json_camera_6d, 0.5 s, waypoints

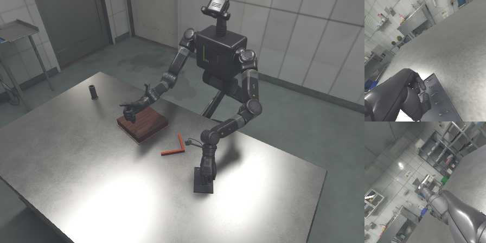R -256 -21 1237, 11 66 -74, -99 5 -10, 0, tips 66 95 79, 22 48 75, 5 44 73, -11 42 72, -29 45 73. L 103 291 1211, -2 77 64, 9 -64 76, 0, tips 17 -35 107, 18 -58 108, 6 -43 74, -10 -40 66, -21 -39 60. Base. Camera 1059, 1 -73 -68
{"right": {"position": [-0.256, -0.021, 1.237], "rotation": [0.030, -0.751, -0.660, -0.993, 0.052, -0.104], "gripper": 0.000, "thumb": [0.066, 0.095, 0.079], "index": [0.022, 0.048, 0.075], "middle": [0.005, 0.044, 0.073], "ring": [-0.011, 0.042, 0.072], "little": [-0.029, 0.045, 0.073]}, "left": {"position": [0.103, 0.291, 1.211], "rotation": [-0.996, -0.073, 0.058, 0.092, -0.639, 0.763], "gripper": 0.000, "thumb": [0.017, -0.035, 0.107], "index": [0.018, -0.058, 0.108], "middle": [0.006, -0.043, 0.074], "ring": [-0.010, -0.040, 0.066], "little": [-0.021, -0.039, 0.060]}, "base": [0.000, 0.000, 0.000]}

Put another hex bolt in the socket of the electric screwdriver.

{"right": {"position": [-0.258, -0.017, 1.242], "rotation": [0.026, -0.758, -0.651, -0.994, 0.052, -0.100], "gripper": 0.000, "thumb": [0.065, 0.095, 0.079], "index": [0.022, 0.048, 0.073], "middle": [0.005, 0.045, 0.070], "ring": [-0.011, 0.042, 0.069], "little": [-0.029, 0.045, 0.072]}, "left": {"position": [0.102, 0.292, 1.211], "rotation": [-0.996, -0.073, 0.058, 0.092, -0.639, 0.763], "gripper": 0.000, "thumb": [0.018, -0.035, 0.107], "index": [0.018, -0.058, 0.108], "middle": [0.006, -0.043, 0.074], "ring": [-0.010, -0.040, 0.066], "little": [-0.020, -0.039, 0.059]}, "base": [0.000, 0.000, 0.000]}
